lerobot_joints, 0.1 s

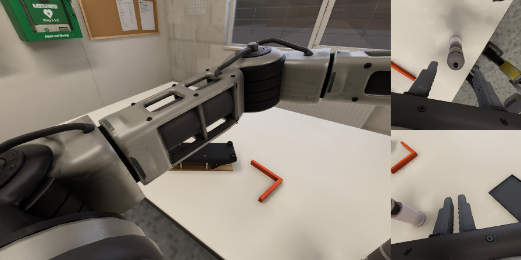R joints 85 64 -104 103 -75 22 -26, 522 -191 140, 50 61 -61, 77 -64 0, 9. L joints 101 0 -85 74 -81 96 9, 437 -73 262, 1 -2 -100, -91 -41 0, 58. Torso joints 380. Base. Head 48 34. Camera 99 66 512, 55 62 -56, 74 -67 0
{"right_j1.pos": 84.6, "right_j2.pos": 64.1, "right_j3.pos": -103.5, "right_j4.pos": 103.3, "right_j5.pos": -75.5, "right_j6.pos": 22.1, "right_j7.pos": -26.2, "right_grip.pos": 9, "left_j1.pos": 100.7, "left_j2.pos": -0.1, "left_j3.pos": -85.5, "left_j4.pos": 73.8, "left_j5.pos": -81.0, "left_j6.pos": 95.8, "left_j7.pos": 9.4, "left_grip.pos": 53, "t1.pos": 380.1, "forward.pos": 0.0, "left.pos": 0.0, "turn_left.pos": 0.0, "pan.pos": 48.1, "tilt.pos": 34.0}

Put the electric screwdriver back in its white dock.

{"done": true}
